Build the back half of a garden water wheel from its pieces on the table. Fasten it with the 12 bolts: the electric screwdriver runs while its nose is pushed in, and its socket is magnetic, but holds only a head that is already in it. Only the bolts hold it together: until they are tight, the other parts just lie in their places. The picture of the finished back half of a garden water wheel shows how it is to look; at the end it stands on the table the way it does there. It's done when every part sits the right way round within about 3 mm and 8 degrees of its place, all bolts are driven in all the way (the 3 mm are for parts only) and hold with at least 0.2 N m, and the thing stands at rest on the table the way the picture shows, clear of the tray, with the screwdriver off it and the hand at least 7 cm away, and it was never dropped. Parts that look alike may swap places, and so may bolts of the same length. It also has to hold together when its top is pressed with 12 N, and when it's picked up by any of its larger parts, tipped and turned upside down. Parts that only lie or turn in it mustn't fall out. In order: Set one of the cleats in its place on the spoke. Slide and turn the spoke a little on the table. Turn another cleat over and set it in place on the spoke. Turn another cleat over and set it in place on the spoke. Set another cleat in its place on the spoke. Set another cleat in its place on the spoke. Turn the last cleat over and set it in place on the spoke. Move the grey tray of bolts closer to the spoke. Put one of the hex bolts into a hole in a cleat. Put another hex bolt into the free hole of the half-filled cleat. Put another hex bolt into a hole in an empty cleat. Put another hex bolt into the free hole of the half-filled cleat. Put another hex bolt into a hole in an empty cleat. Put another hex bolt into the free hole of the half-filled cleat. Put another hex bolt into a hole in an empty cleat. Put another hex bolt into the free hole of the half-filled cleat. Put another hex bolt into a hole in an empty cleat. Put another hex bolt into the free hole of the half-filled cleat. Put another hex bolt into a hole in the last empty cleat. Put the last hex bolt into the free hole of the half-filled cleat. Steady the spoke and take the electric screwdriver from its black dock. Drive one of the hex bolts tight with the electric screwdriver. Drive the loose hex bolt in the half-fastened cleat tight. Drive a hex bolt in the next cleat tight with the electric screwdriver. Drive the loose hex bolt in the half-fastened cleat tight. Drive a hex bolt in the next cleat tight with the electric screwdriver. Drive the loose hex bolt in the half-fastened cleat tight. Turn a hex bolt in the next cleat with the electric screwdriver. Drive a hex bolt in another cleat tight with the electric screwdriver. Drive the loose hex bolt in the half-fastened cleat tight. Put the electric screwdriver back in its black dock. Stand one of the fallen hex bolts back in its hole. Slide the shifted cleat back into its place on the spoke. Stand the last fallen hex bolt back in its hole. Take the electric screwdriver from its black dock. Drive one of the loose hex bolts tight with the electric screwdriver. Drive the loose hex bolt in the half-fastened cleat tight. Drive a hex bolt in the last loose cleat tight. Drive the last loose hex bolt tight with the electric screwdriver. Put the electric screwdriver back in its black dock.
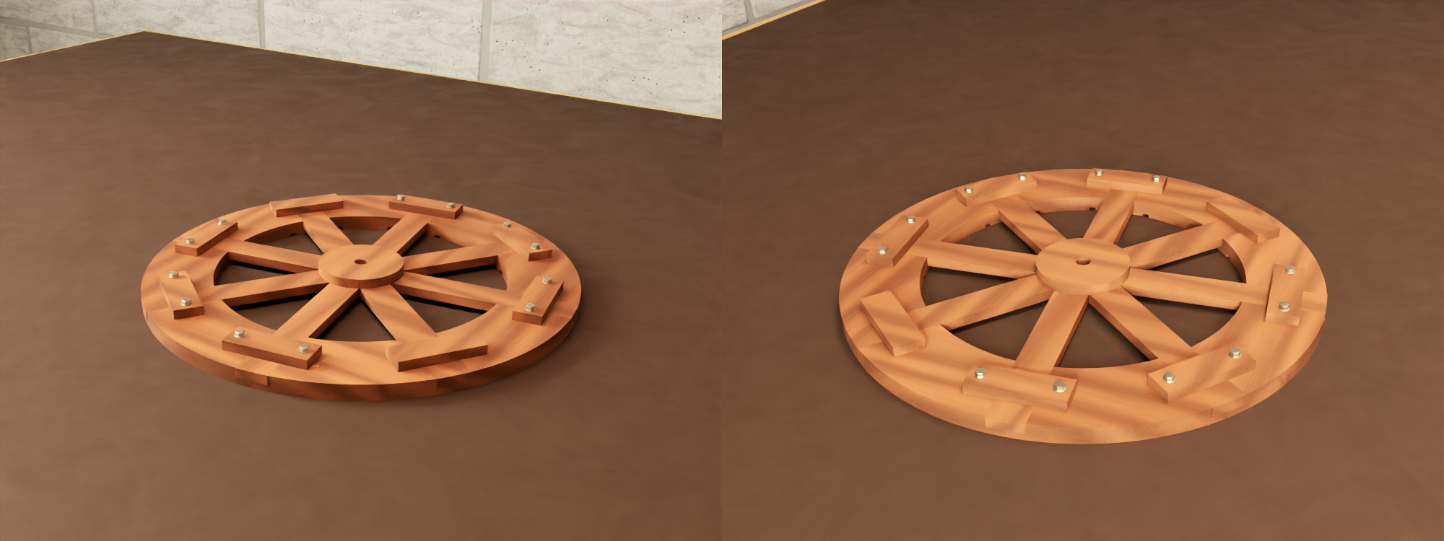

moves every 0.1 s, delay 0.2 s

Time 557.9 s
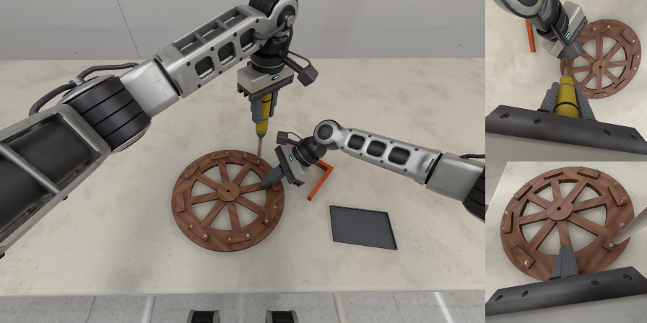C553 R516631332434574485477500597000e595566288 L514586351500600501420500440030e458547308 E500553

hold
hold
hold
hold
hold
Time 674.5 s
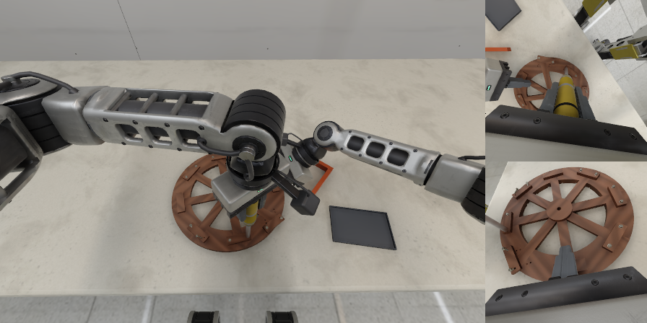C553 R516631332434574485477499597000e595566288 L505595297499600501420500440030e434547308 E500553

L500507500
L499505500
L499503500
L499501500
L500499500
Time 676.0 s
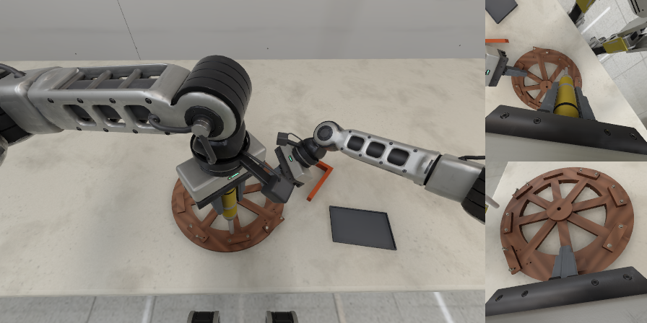C553 R516631332434573485477499597000e595566288 L488584296500600500420500440030e420541305 E500553

L452491500
L451489500
L450489500
L450490499
L450491499
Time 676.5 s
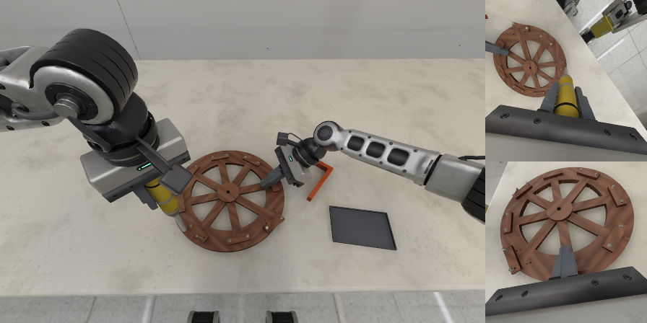C553 R516631332434573485477499597000e595566288 L464579295500600501420500440030e393536288 E500553

L450491500
L450491501
L449490501
L450491502
L451492502
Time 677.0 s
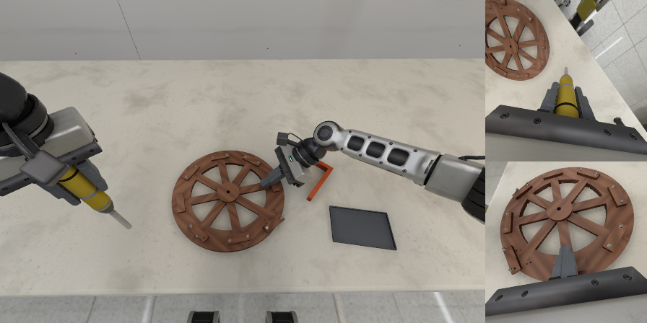C553 R516631332434573485477499597000e595566288 L433573295500600500420500440030e375530258 E500553

L452492501
L452490500
L451489498e500494463
L450490497500499501500
L451492498500498501500
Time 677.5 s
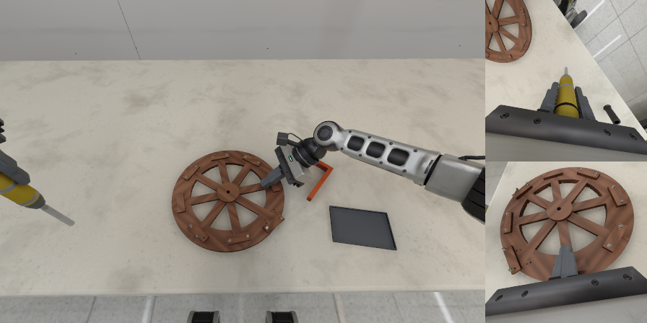C553 R516631332434573485477499597000e595566288 L406569294500600500420500440030e372524233 E500553

L453493499500497500500
L455494499500495500500
L456494499500494501500e502501490
L454495500500493501500
L450495501500492500500
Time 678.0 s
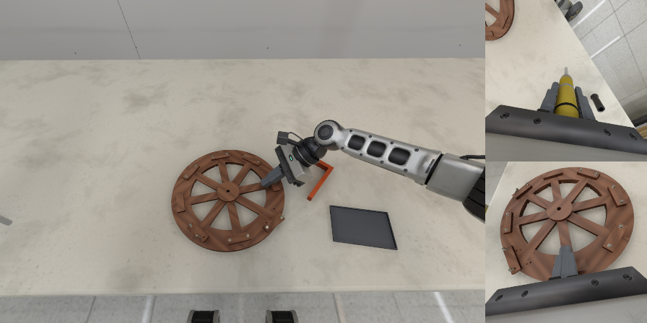C553 R516631332434573485477499597000e595566288 L383564293500600500424500434030e374521222 E500553

L449495500499491500500
L451497498499491501500
L450499498500491501500
L448501500500491501500
L448503501500492501500
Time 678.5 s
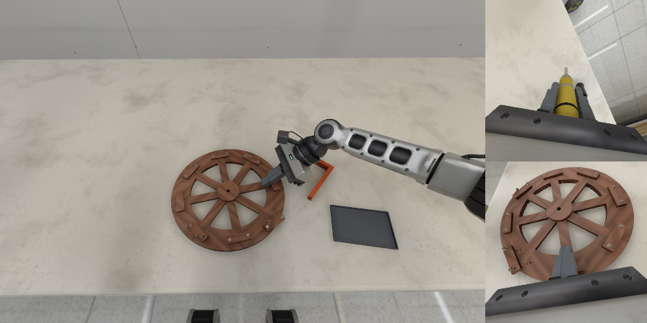C553 R513631327434573485478499597000e592567282 L351563287500600500436500423030e369522219 E500553

L448506502500492501500
L453508501500492501500
L459509500500493501500
L467508500500494501500
L476507501499495501500
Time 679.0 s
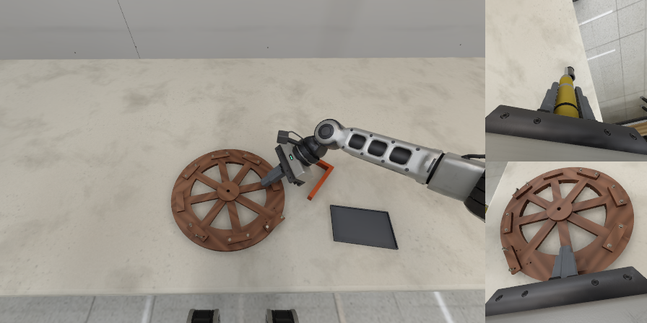C553 R513631327434573485478499597000e592567282 L324567287500600500448500414030e368524231 E500553

L485505501499497501500
L493503501
hold
hold
hold
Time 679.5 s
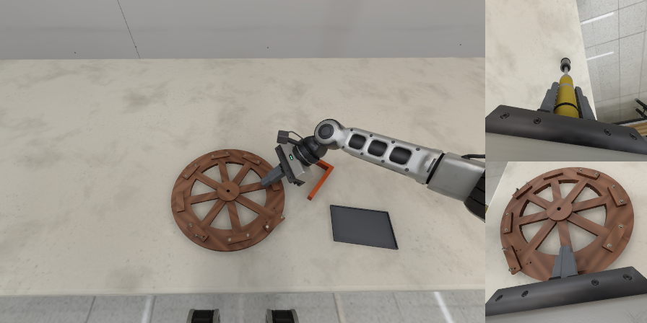C553 R513631327434573485478499597000e592567282 L317569286499600500452500412030e368526237 E500553

hold
hold
hold
hold
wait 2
L500500501
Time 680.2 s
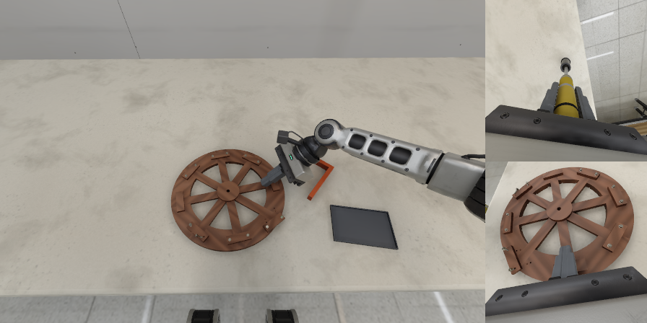C553 R513631327434573485478499597000e592567282 L317569287499600500452499412030e368527237 E500553

L500502502
L500506502
L500513501
L500519500
L501524500
